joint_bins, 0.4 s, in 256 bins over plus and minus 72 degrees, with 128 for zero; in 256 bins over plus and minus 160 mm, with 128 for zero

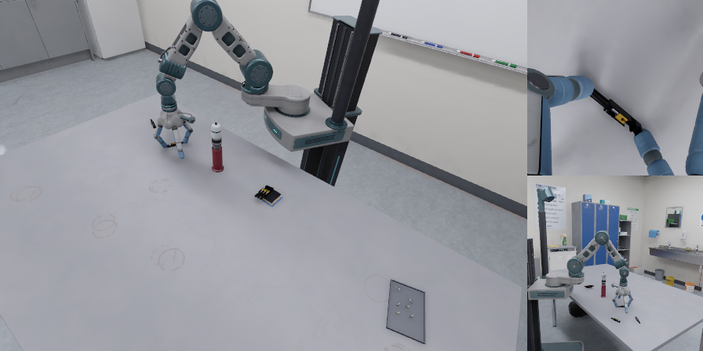R joints 18 -12 35 118 0 26 -10, 558 -85 18, 0 1 -100, 100 8 0, 66, tips 0 -42 157, 118 0 143, 0 43 158, -120 0 142. Torso joints 573. Base. Camera 633 988 785, -32 -67 -67, -93 37 7

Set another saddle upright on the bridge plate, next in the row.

128 128 126 128 128 130 128 83 128 128 128 126 128 129 128 128 128 132 128 131 128 128 128 128
